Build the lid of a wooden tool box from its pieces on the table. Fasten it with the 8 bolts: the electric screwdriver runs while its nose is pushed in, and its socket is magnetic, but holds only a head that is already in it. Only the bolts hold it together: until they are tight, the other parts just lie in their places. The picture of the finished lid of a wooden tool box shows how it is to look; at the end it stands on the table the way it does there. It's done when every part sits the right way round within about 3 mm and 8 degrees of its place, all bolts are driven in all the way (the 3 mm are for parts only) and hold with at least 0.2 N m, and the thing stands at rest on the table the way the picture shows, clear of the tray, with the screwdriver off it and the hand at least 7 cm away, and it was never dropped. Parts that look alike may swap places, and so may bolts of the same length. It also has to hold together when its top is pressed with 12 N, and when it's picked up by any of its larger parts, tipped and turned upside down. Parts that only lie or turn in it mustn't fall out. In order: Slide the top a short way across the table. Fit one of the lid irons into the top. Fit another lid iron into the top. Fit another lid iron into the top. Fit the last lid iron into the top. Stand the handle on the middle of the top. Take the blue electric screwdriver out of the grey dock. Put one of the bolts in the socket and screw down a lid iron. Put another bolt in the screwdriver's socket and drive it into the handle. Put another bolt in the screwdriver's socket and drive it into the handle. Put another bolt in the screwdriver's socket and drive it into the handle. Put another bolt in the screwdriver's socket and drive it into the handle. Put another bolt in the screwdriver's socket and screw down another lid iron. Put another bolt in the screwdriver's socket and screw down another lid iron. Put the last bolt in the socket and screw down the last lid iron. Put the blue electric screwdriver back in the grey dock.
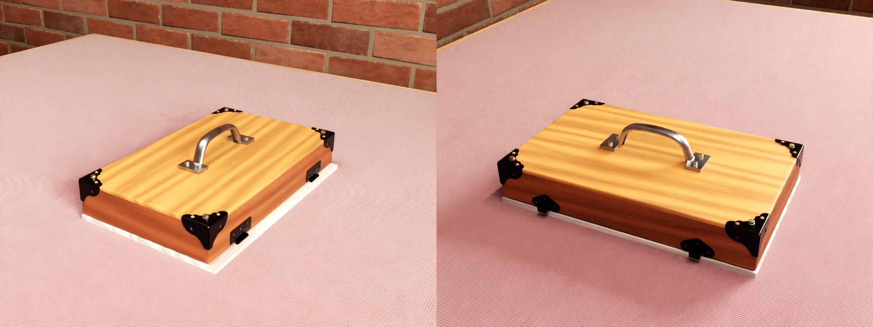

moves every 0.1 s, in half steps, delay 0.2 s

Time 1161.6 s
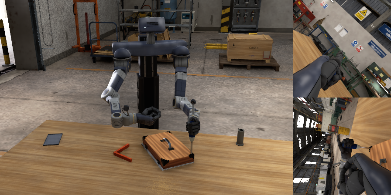C520 R514660633569469566572539443000t517540606i520551607m507545563r490543556l478542551e441660691 L547671602423496436436511576000t555400578i522467567m505467571r489468570l471455576e556689730

hold
hold
hold
hold
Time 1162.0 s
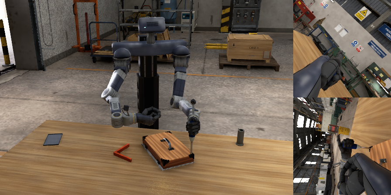C520 R514660633569469566572539443000t517540606i520551607m507545563r490543556l478542551e442660691 L547672602423496437437511577000t555400578i523468566m505467571r489468570l471455576e552688730

hold
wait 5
L502504504
L502500504
L503498503500498500500
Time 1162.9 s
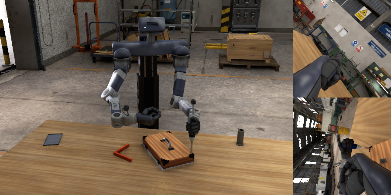C520 R514660633569469566572539443000t517540606i520551607m507545563r490543556l478542551e442660691 L547671602423496437437511577000t555400578i523468566m505467571r489468570l471455576e552688730

L504494501499492501500
L504492501499490501500
L503488503500492500500
L502486504500498500500
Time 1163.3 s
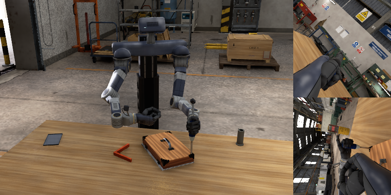C520 R514660633569469566572539443000t517540606i520551607m507545563r490543556l478542551e441660691 L548671602426496433433510574000t555400578i523468566m505467571r489468570l471455576e551689730

L499484504500508500500
L499488507501512499500
L502490504501502499500
L501492501499496499500
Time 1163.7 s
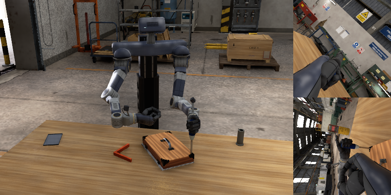C520 R514660633569469566572539443000t517540606i520551607m507545563r490543556l478542551e441660691 L547668602423495436436510576000t555400578i523468566m505467571r489468570l471455576e552688730

hold
hold
hold
hold
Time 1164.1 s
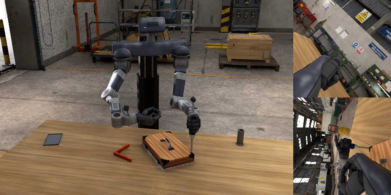C520 R514660633569469566572539443000t517540606i520551607m507545563r490543556l478542551e441660691 L548668602425495435434511575000t555400578i523468566m505467571r489468570l471455576e551688730

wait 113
L500496503
L500482503
L500464503
L509450505499498499500
L519450512497496497500
L544464523490490496500
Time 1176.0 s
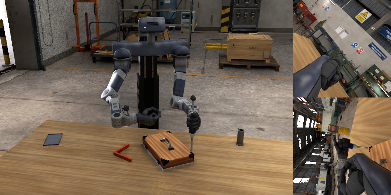C520 R514660633569469566572539443000t517540606i520551607m507545563r490543556l478542551e441660691 L548663602425495434434511575000t555400578i523468566m505467571r489468570l471455576e552688729

L571482534481484494500
L587494540477480496500
L589496542476478497500
L584498541479474500500
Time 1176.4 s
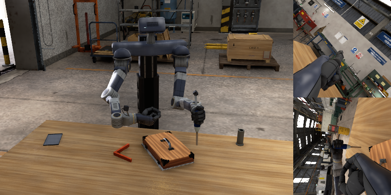C520 R514660633569468566572539443000t517540606i520551607m507545563r490543556l478542551e441660691 L560657607431490428428520567000t555400578i523468566m505467571r489468570l471455576e554691733

L580496539480472501500
L576496538483470501500
L570498536486468504500
L566498535489468506500
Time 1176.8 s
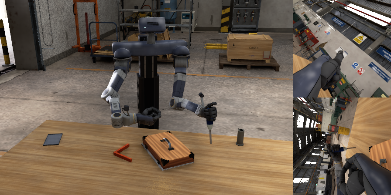C520 R514660633569469566572539443000t517540606i520551607m507545563r490543556l478542551e441660691 L579656615446478419417529547000t555400578i523468566m505467571r489469570l471455576e549692736

L561496531491466508500
L558494531492466509500
L556494531493466507500
L557492529495466509500
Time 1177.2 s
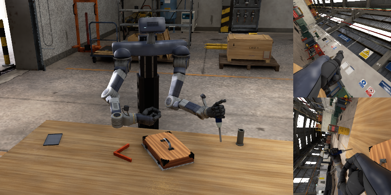C520 R514660633569469566572539443000t517540606i520551607m507545563r490543556l478542551e441660691 L594656622470469410406528522000t555400578i523468566m505467571r489469570l471455576e540689735

L555492528499466510500
L555494528501466511500
L557496529501466511500
L558494531503466511500
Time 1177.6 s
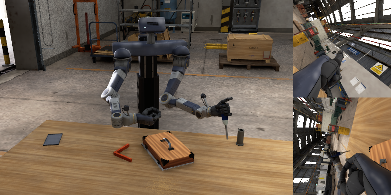C520 R514660633569469566572539443000t517540606i520551607m507545563r490543556l478542551e441660691 L608655628496465406402521496000t555400578i523468566m505467571r489469570l471455576e531681729

L560492532508468512500
L564492533511468512500
L567492536512468511500e496438456
L569490534513470512500
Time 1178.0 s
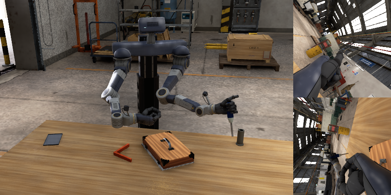C520 R514660633569468566572539443000t517540606i520551607m507545563r490543556l478542551e441660691 L622655635522469408405513473000t555400578i523468566m505467571r489469570l471455576e526668720

L567490533515474510500
L561492531516478509500
L557494529516480509500
L548492527513484506500
